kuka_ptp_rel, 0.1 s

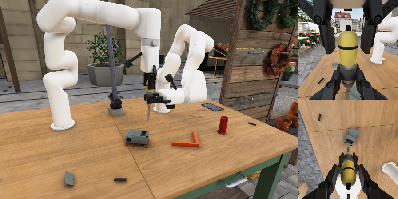R joints 38 10 10 91 -2 79 143, 419 58 313, 0 0 -100, -100 9 0, 50. L joints -68 25 74 140 76 70 -145, 419 69 238, -9 -100 0, -100 9 0, 31. Camera 1054 -230 480, -86 39 -33, 41 91 3

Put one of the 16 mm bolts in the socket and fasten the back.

R: PTP_REL {A1 -0.03, A2 0.06, A3 -0.01, A4 0.92, A5 -0.02, A6 -0.99, A7 -0.01}
L: GRIP(0.2)
